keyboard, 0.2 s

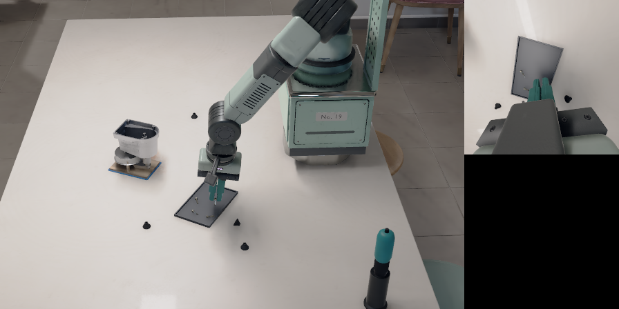R -45 1045 1330, -11 98 14, 99 11 -4, 6. Camera 1091, 0 57 82, 100 1 0

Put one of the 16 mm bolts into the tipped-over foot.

> d2 r1 s7 i2 q12 x6
